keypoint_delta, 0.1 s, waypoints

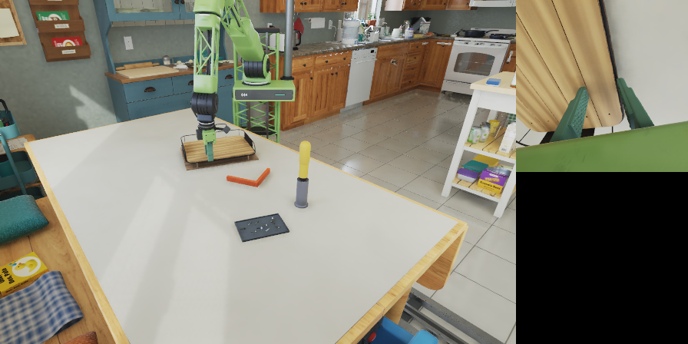R -212 565 1217, -2 100 9, 32 9 -94, 49. Base. Camera 600, 0 47 89, 100 1 0

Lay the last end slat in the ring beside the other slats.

R500496500499500504501500496 B500500500
